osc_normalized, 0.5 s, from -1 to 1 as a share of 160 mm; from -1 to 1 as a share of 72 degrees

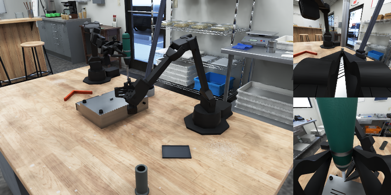R 235 103 319, -23 92 -31, 97 25 1, 37. L 243 113 172, -57 -82 1, -82 57 1, 2. Camera 943 953 587, -64 -65 -41, -71 71 -2

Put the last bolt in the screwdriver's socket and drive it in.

[0.000, 0.000, 0.002, 0.000, 0.000, 0.000, 0.19, 0.001, 0.008, 0.026, 0.007, 0.006, 0.000, 1.00]
